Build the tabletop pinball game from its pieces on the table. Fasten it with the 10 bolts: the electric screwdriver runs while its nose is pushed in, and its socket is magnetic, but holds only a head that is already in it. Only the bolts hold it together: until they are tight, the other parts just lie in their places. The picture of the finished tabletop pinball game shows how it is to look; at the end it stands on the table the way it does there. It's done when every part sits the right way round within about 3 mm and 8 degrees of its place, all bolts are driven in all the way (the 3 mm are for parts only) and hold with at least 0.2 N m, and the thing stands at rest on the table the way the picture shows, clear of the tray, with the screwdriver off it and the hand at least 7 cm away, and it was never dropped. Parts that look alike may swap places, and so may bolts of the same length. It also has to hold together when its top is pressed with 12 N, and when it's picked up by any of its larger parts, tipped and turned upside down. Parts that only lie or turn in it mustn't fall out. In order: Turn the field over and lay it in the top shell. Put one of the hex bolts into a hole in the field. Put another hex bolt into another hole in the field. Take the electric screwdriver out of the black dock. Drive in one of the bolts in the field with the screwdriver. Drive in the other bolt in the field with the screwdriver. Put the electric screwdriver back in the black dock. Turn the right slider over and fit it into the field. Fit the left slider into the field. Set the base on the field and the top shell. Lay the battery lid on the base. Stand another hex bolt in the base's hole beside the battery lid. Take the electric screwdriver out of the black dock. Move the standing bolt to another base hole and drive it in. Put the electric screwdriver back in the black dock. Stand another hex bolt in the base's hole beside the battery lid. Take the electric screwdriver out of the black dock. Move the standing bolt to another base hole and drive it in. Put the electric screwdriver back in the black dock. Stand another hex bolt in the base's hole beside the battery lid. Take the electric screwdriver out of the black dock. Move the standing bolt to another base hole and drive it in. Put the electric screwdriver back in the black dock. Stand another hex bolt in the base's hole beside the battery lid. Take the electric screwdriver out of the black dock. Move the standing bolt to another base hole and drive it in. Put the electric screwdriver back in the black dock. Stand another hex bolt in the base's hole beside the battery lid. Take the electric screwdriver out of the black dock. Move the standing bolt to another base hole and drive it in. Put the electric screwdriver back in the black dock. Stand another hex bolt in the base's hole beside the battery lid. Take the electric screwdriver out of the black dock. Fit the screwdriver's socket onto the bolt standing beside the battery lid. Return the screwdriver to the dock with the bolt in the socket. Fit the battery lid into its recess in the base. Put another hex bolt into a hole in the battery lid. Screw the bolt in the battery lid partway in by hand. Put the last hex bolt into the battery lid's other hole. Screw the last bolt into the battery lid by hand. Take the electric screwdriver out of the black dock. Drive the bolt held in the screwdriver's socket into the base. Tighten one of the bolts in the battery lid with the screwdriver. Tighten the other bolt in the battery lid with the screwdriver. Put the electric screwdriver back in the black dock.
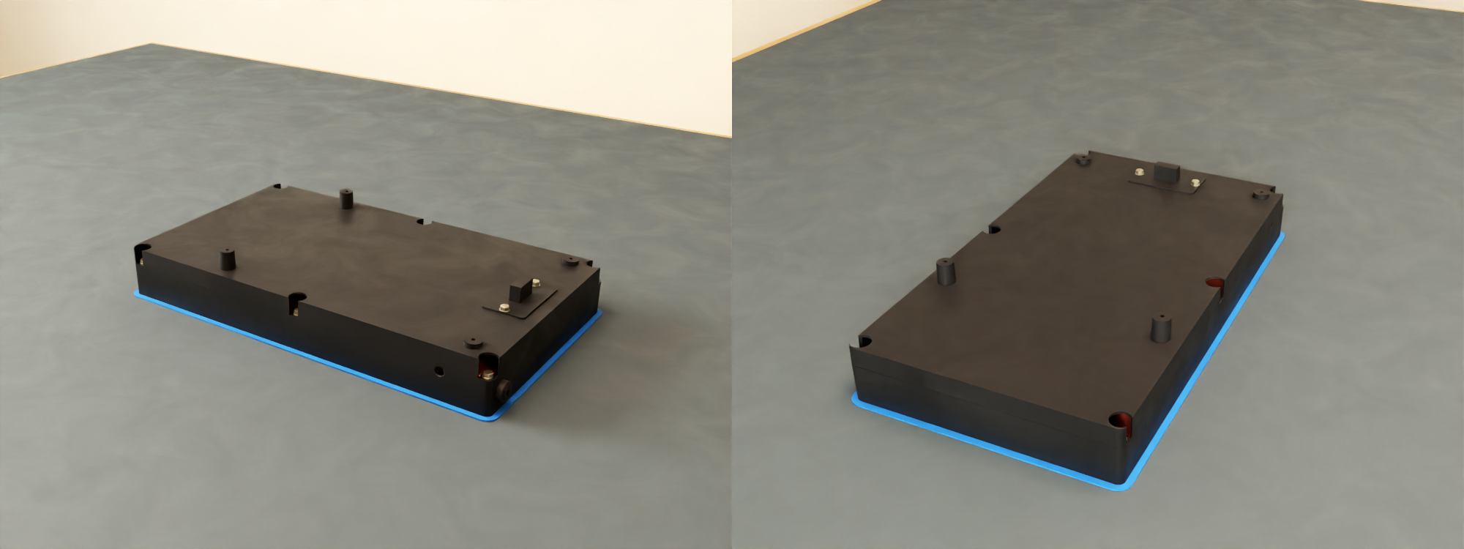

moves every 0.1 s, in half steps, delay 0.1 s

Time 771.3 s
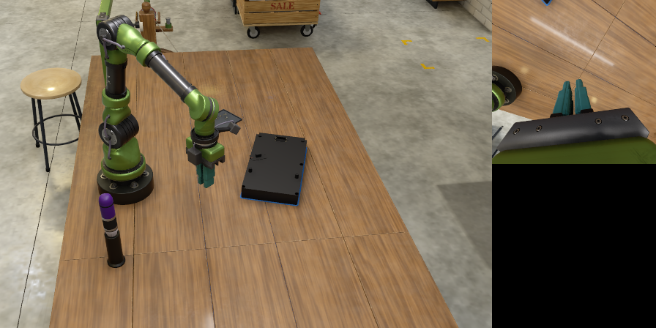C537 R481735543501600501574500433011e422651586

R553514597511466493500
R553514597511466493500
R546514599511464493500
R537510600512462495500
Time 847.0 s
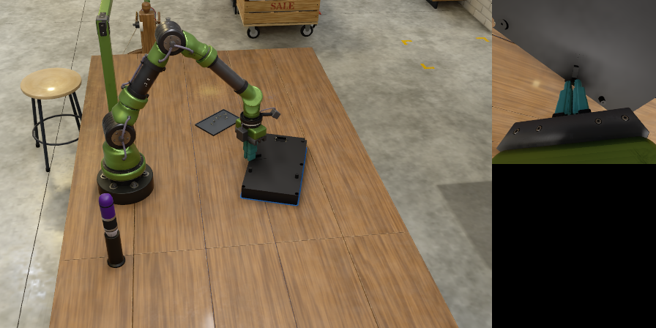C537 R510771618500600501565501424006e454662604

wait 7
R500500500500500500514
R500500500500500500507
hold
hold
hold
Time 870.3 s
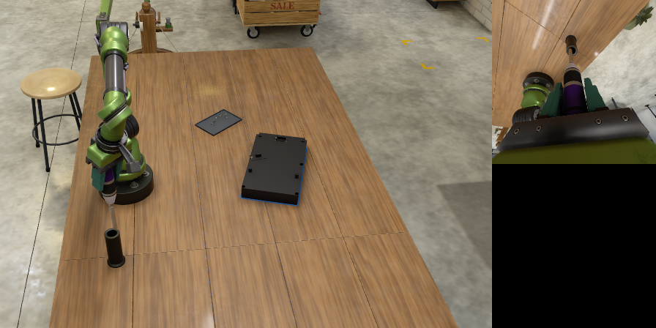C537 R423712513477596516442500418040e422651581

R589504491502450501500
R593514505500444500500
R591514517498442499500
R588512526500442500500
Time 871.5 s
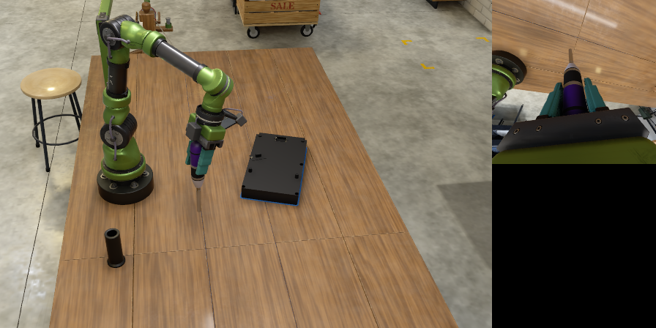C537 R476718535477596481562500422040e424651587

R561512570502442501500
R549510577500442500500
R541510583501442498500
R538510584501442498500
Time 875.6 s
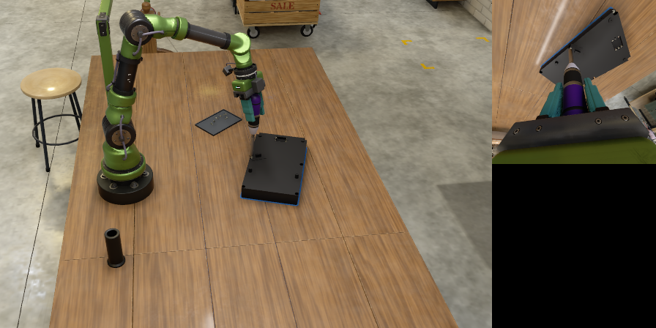C537 R514733618523596482560500580040e433653598

R501502498503500499500
R500504500
hold
hold
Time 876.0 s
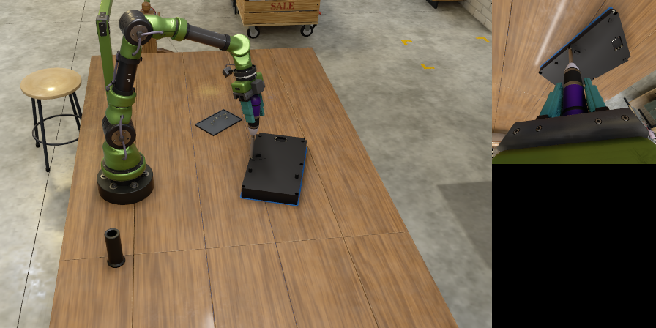C537 R513734617524596483560499580040e432653598

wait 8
R500500500
hold
R502502501
R502504501
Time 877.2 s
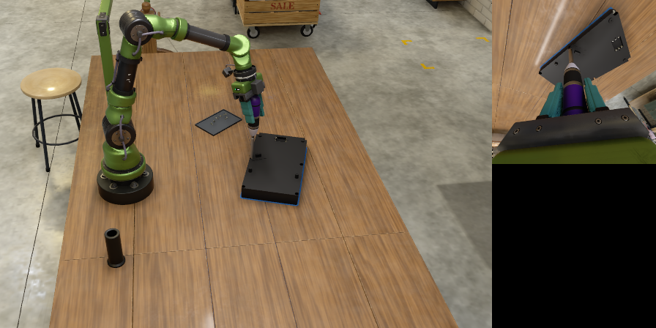C537 R513734617524596483560499580040e432653598

hold
hold
hold
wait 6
R500500500
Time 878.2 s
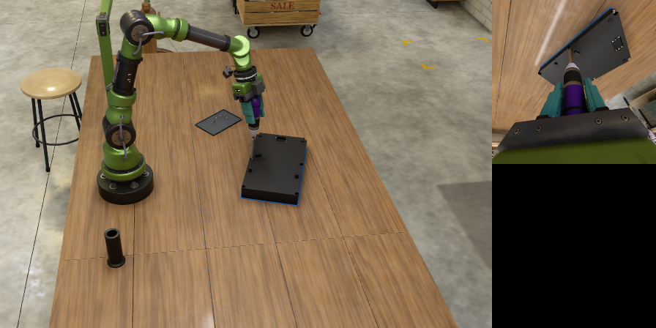C537 R514734618524596483560499580040e433653598

R502502501
hold
R499504502
R497504503501500498500
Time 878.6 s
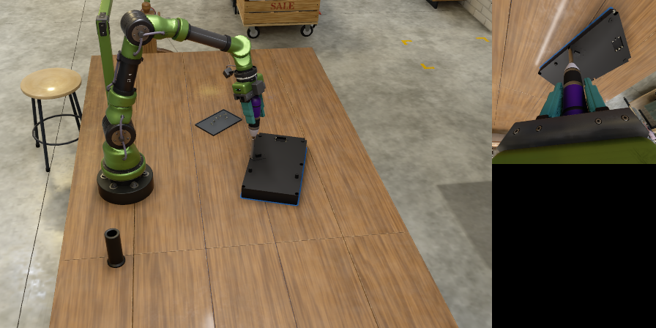C537 R514734618523596483560499580040e433653598

hold
R497502501
R497502497
R499504496
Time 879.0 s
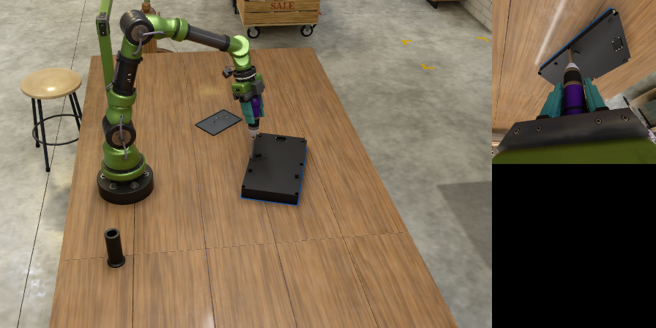C537 R514735618524595483560499580040e433653598

R501504496
R504502499
R504502501
R503502503
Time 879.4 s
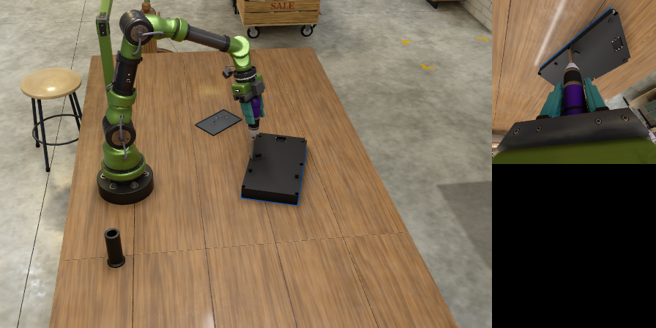C537 R514735617524596484560499580040e433653598

R499502504
R497502503
R496502501
R494502498
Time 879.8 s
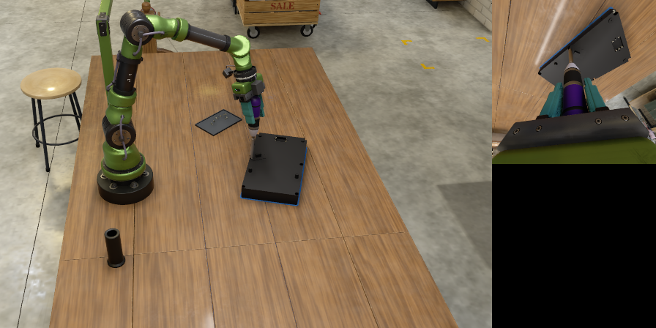C537 R514735618524596483560499580040e433653598

R497502495
R502502494
R506502496
R507502498
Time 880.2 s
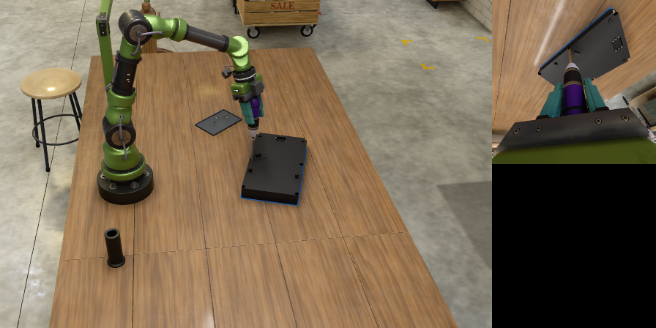C537 R513735617524596484560498580040e432653598

R505502504
R502500507
R498500508
R495498503
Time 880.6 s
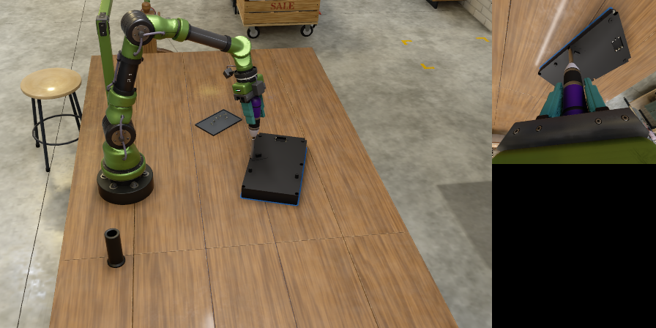C537 R514735618523596483560499580040e433653598

R496500499
R501500496
R502500494
hold
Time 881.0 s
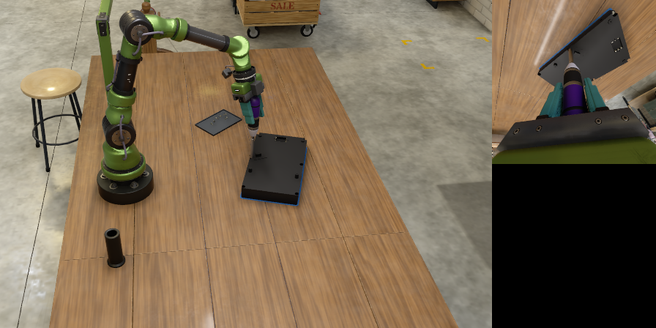C537 R513735618524596484560498580040e433653598

hold
hold
R500500500
hold
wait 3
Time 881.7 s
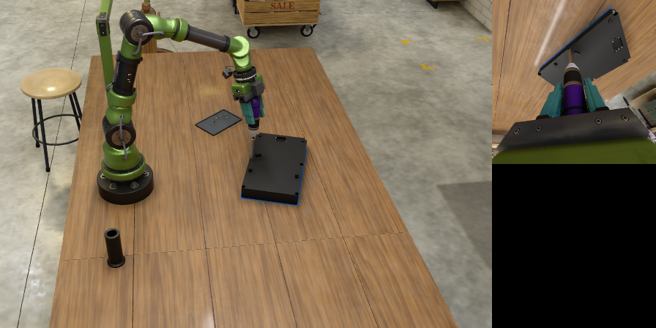C537 R514735618524596484560498580040e433653598

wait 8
R500498500
R500494500
R500490500
R502488501
R502486501
R500486500
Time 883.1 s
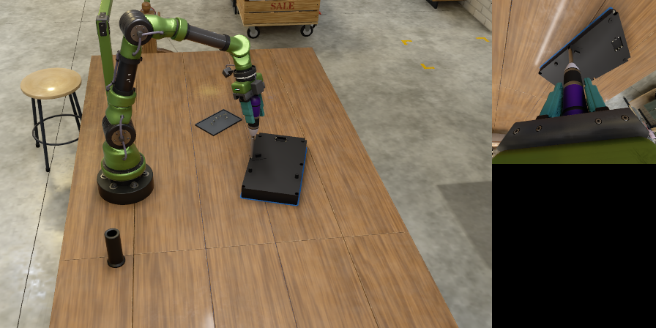C537 R514734618524596483560499580040e432653598

R497484497
R494480494
R492478491
R489482488
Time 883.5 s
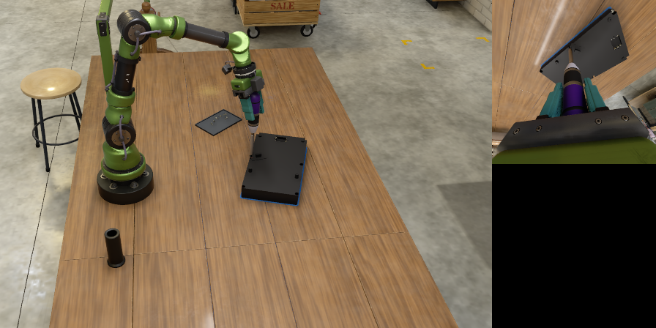C537 R513730617524596484560499580040e431652597

R491488489
hold
hold
hold
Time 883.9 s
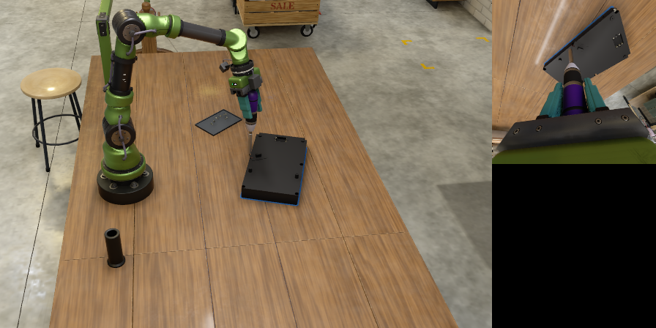C537 R511728615524596484560499580040e428652596

hold
hold
hold
hold
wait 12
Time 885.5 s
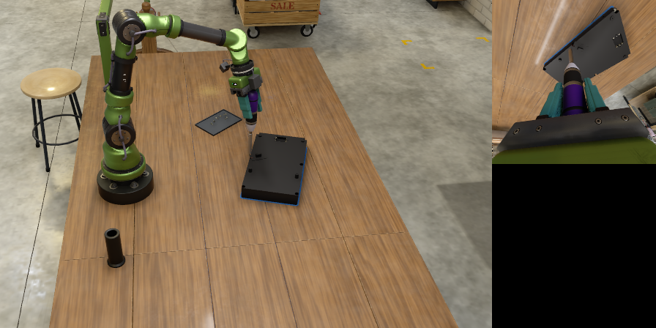C537 R511728615524596483560499580040e428652596

hold
hold
hold
hold
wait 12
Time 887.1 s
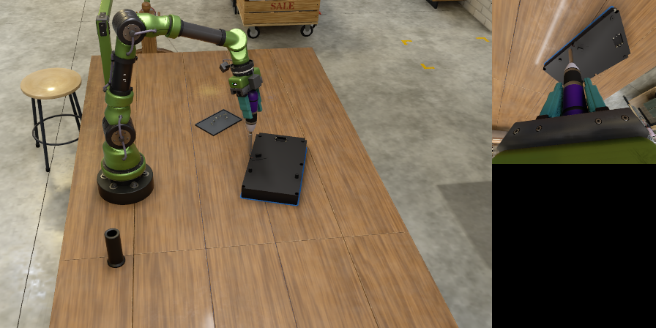C537 R511728615524596483560499580040e428652596

hold
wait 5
R503498497500496500500
R507498492500492500500
R514498483500486500500
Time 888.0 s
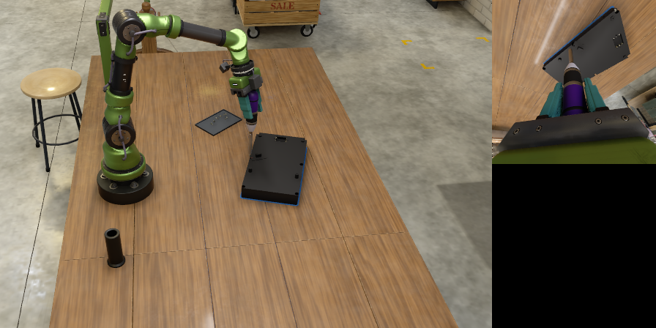C537 R512728614524596484559499581040e428652596

R520498477500480500500
R526500473498474499500
R531500468498468499500
R535500463500464500500
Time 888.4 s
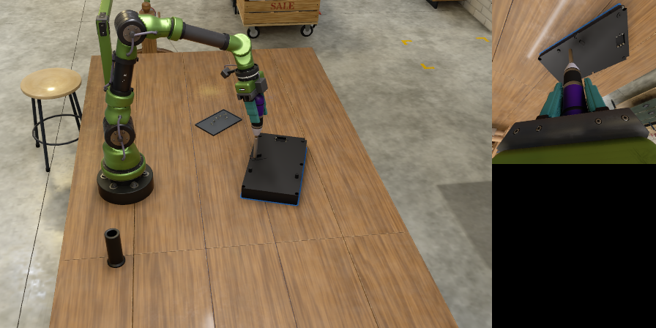C537 R517728609527596488544499590040e429652595

R536498461500462500500
R534496461500462500500
R534496461500464500500
R534496461501464498500
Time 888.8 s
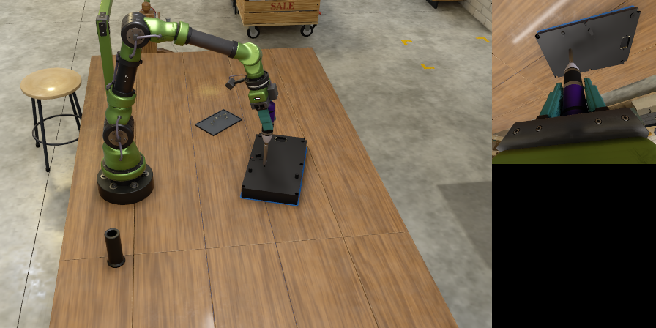C537 R525728601529596496517499599040e433652594

R533498462499462497500
R533498462498462499500
R533498462500462500500
R533498462500464500500
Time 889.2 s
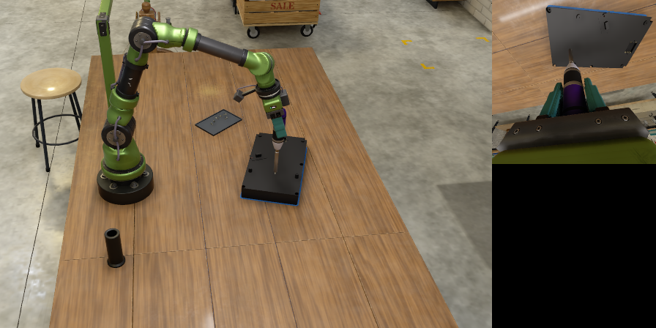C537 R532728592529596504489499599040e439654591

R533498464498464499500
R533498464498462499500
R533498464500462500500
R530500466501466498500
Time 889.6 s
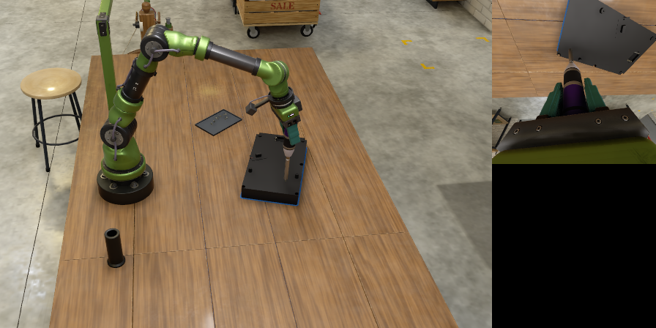C537 R540728584527596512461499592040e447658587

R527500469501470498500
R521500473500474500500
R518504478500480500500
R513508485500486500500
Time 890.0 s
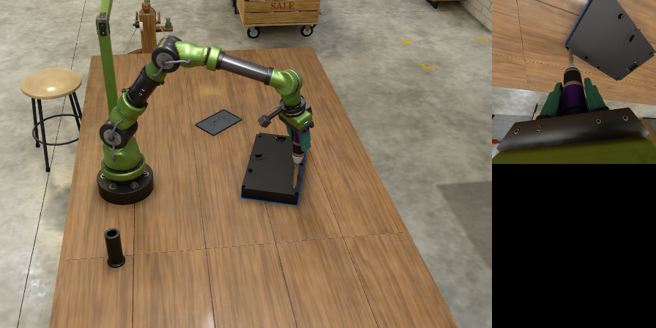C537 R545729578523596518442499582040e455662581

R507514492
R501512496
R500506500
hold
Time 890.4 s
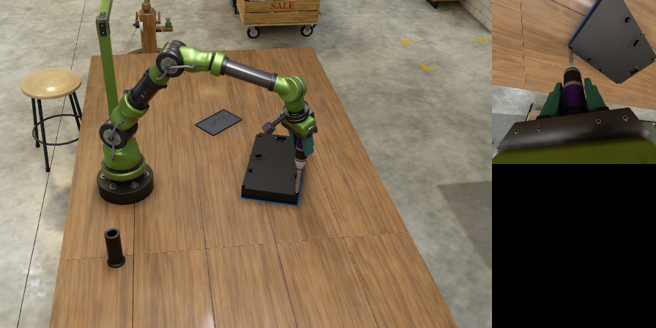C537 R547732577523596519439499579040e458665579

hold
hold
hold
hold
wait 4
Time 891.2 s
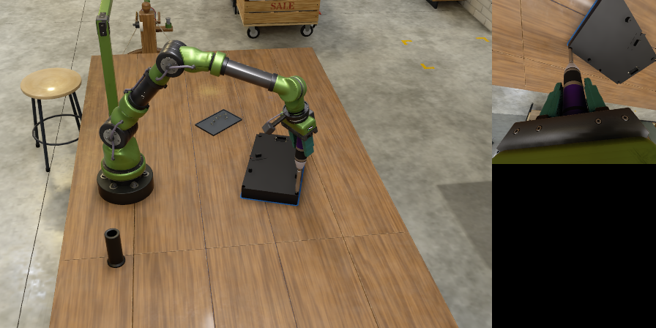C537 R547732577523596519439499579040e458665579

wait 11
R500500500
R502510501
R502516501
R499512502500498500500
R500504500
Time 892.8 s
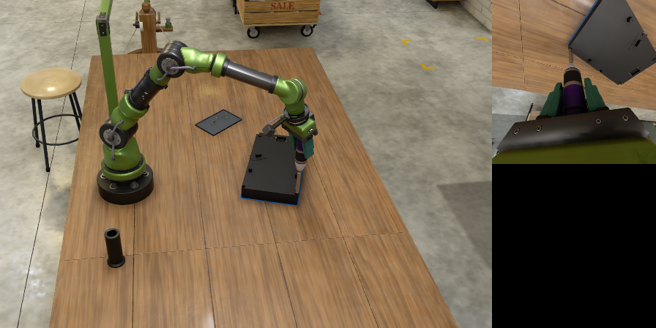C537 R547734577523596519439499579040e459665579

hold
hold
hold
hold
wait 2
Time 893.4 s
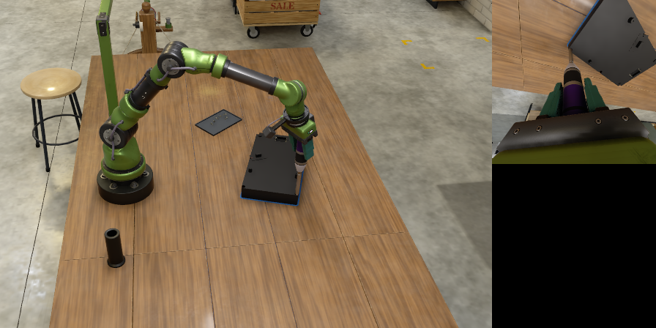C537 R547735577522596519438499579040e459665579

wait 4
R500500500
hold
R500502500
R500502500
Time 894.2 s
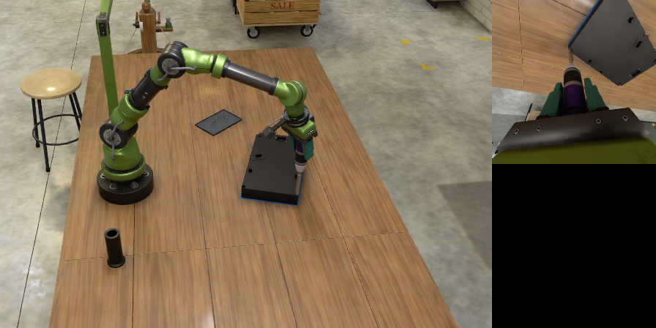C537 R547735577522596519438499579040e459665579

R502502501
R501502503
R499502504
R497502503
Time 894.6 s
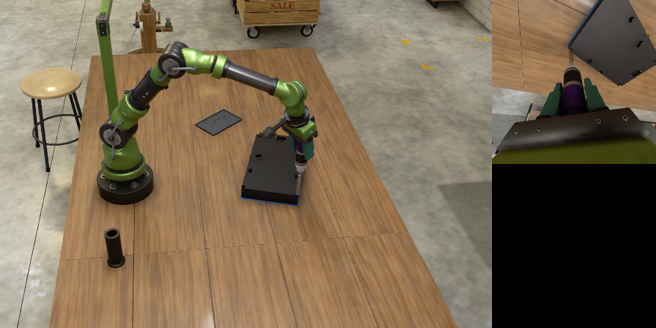C537 R547735577522596519438499579040e459665579

R496502501
R497498497
R497496495
R501496496
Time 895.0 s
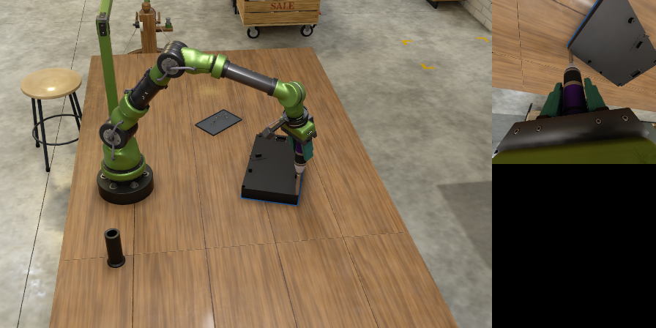C537 R547736577523596519438499579040e458665579

R506498496
R506498500
R504498501
R499498504
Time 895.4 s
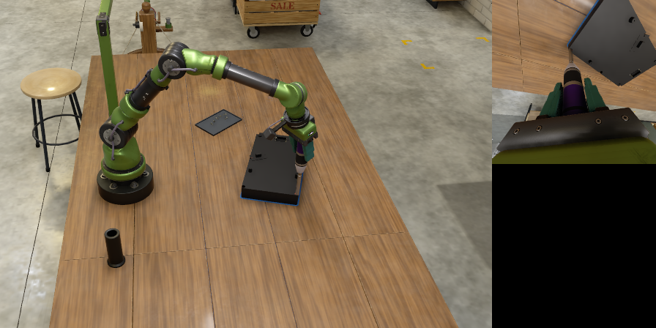C537 R547736577522596519438498579040e459666579

R497498503
R495496503
R494498498
R496498494
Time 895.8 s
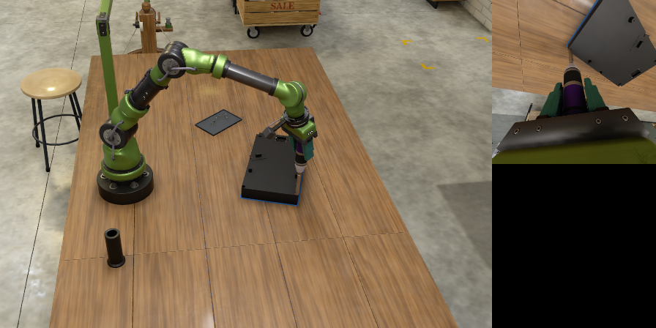C537 R547736577522596519438499579040e459665579

R500498494
R504498495
R508498496
R506498500
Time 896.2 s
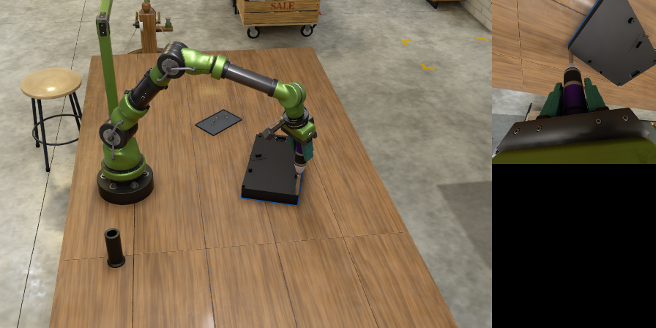C537 R547736577522595520438498579040e459665579

R501498503
R499500504
R495500503
hold
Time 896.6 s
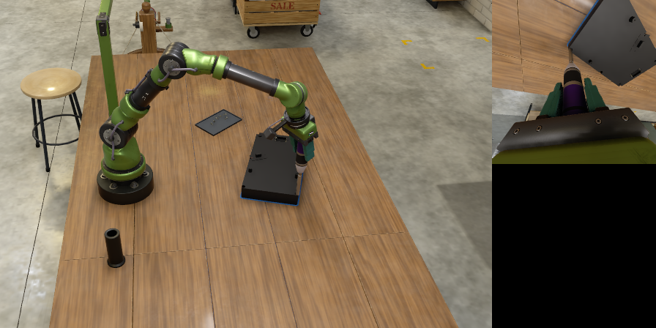C537 R547736577522596519438499579040e459666579

R496502499
R497502497
R499502496
R503502497
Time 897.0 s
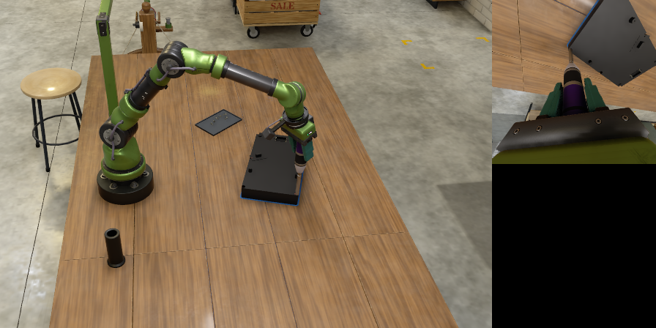C537 R547736577523595519438499579040e459665579

R504502499
hold
R501502503
hold
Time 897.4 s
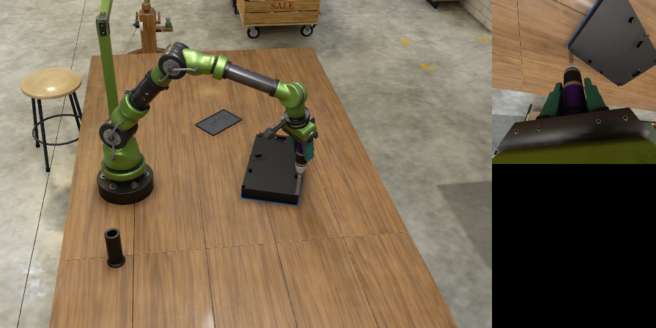C537 R547736577522596519438498579040e459666579

R500504500
hold
hold
hold
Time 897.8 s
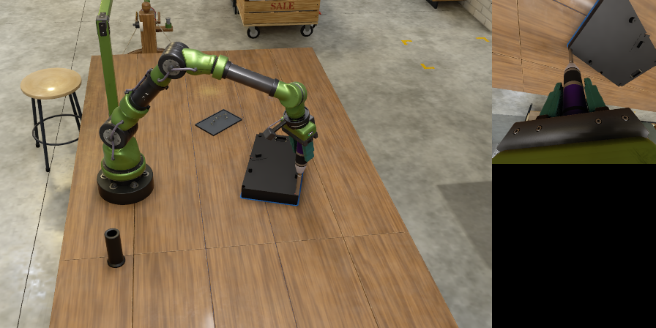C537 R547736577522596519438499579040e459666579

hold
hold
hold
hold
hold
hold
hold
R498502499
R498500499
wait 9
R500500500
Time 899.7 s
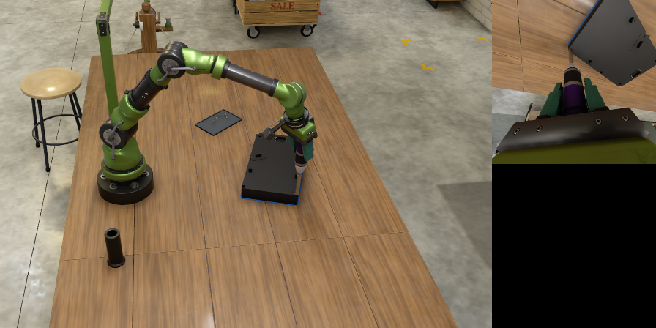C537 R547736577523595519438499579040e459665579

R502498501
hold
R502496501
R502498501
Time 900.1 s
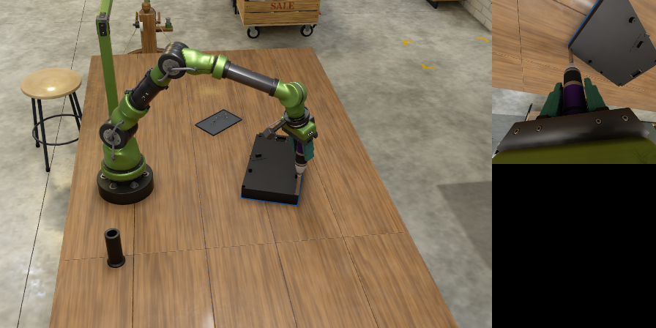C537 R547736577522596519438499579040e459665579

R502500501
R500502500
hold
R500502500
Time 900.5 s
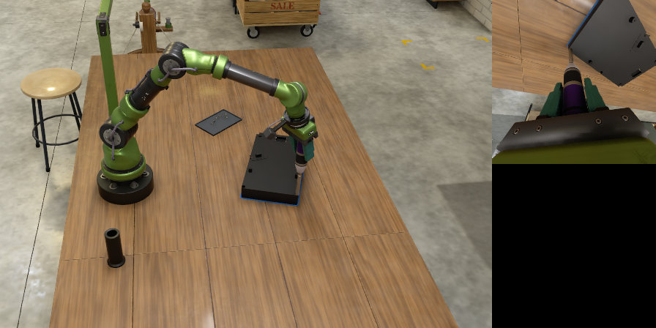C537 R547736577522596519438499579040e459666579

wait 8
R502498501
R499496502
hold
R497498501
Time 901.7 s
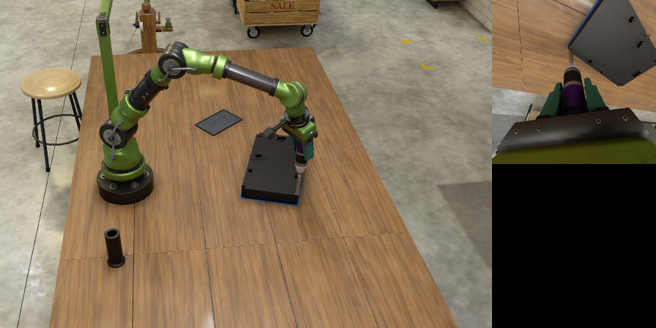C537 R547736577522596519438499579040e459666579

R498500499
R500502500
hold
R500498500
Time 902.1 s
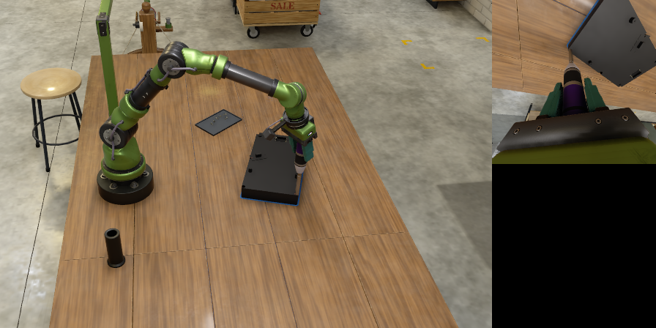C537 R547737577522596519438499579040e459665579

hold
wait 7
R500500500
hold
R502502501
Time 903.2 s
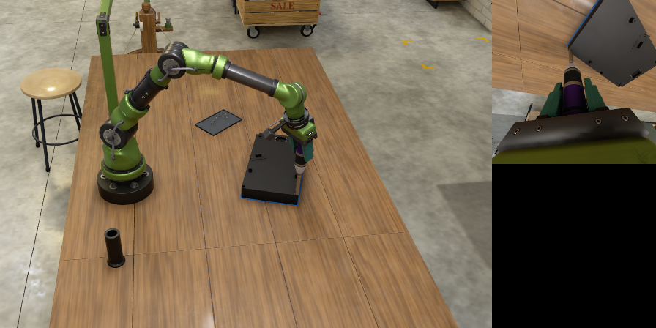C537 R547737577522596519438499579040e459665579

hold
hold
R500496500501500498500
hold
hold
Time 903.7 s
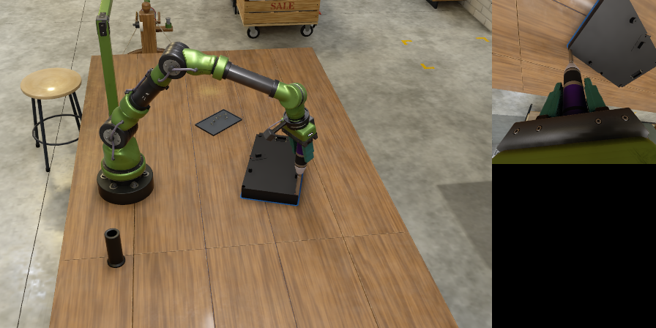C537 R547737577522596519438499579040e459666579

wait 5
R500500500
R501502498
R503504499
R502504501
